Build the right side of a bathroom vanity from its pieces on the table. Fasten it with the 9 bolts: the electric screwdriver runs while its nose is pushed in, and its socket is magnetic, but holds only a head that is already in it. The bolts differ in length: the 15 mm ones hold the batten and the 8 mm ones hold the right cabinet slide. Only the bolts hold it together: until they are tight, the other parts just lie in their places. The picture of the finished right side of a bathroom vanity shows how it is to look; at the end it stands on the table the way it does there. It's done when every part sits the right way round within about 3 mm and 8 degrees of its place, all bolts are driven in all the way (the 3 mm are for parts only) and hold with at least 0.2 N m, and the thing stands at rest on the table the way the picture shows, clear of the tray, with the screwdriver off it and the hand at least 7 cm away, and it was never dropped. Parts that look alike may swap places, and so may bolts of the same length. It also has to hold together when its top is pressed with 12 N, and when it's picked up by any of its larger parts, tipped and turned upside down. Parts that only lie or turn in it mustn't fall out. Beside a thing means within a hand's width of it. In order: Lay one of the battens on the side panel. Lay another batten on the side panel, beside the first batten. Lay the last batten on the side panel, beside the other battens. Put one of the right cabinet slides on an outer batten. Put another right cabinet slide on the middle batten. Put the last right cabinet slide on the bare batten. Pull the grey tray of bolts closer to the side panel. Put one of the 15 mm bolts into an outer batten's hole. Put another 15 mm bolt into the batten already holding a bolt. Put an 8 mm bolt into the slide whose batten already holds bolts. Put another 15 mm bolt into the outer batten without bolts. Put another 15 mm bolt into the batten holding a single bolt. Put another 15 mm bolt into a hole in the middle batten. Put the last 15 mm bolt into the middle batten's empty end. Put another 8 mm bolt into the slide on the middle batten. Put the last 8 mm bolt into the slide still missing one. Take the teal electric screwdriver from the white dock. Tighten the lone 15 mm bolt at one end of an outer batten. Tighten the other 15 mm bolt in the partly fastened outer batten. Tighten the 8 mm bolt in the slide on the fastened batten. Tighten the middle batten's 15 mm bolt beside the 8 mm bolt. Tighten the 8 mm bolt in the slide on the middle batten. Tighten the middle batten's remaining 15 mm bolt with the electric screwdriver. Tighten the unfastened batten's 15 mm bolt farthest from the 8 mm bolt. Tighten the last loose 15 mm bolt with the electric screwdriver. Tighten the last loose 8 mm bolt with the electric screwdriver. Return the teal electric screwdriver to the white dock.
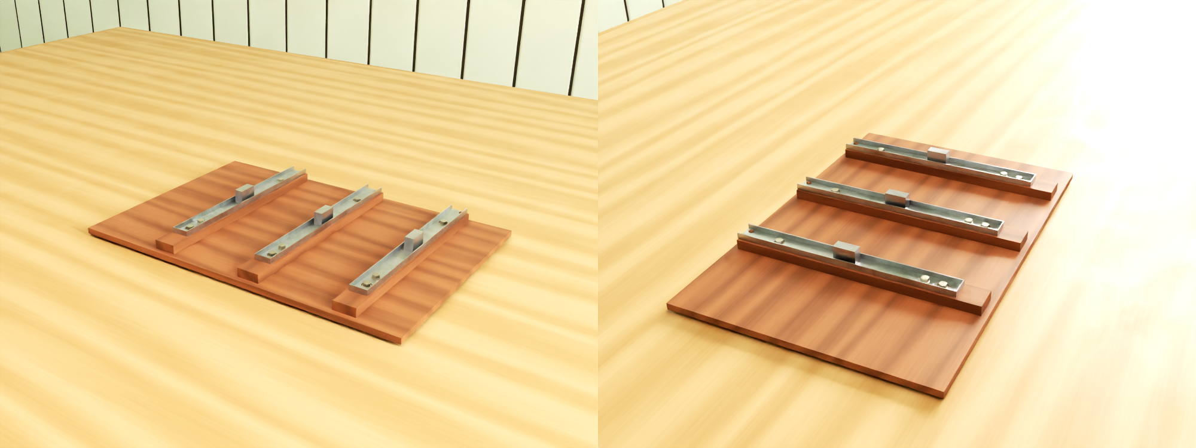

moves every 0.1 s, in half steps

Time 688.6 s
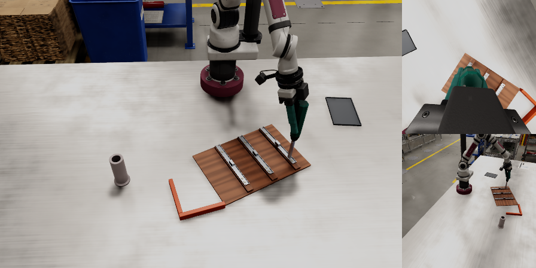C546 R572670422529594482443501418028

hold
hold
hold
R500506500
R500508500
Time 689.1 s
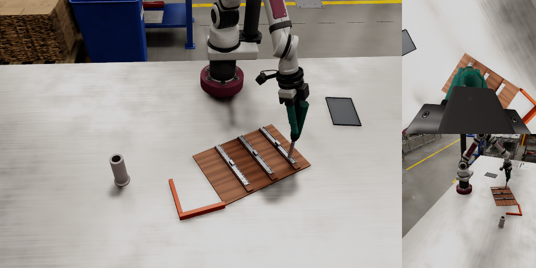C546 R572670422528594482443501418028

hold
hold
hold
hold
hold
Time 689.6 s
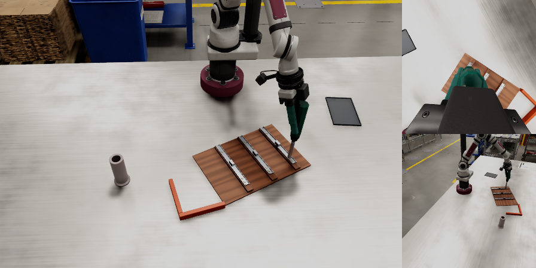C546 R572671422528594482443501418028

R498506499
hold
R500506500
hold
R501508498
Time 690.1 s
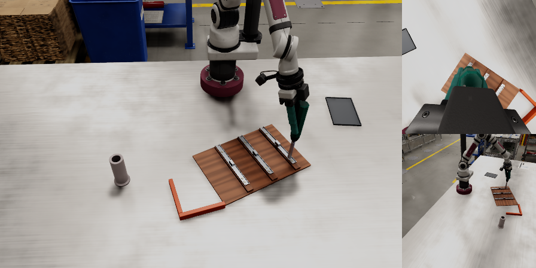C546 R573671422528594482444501417028

hold
R500506500
hold
hold
hold
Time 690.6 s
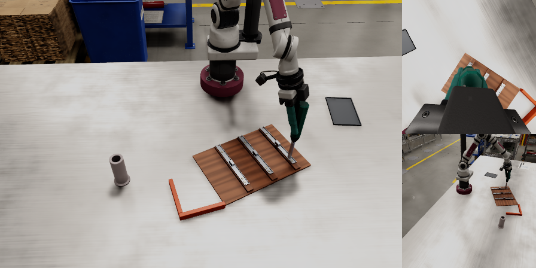C546 R573671422528594482443501418028

hold
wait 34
R501506498
R502502496502500501500
R502500495503500503500
R504500491506500505500
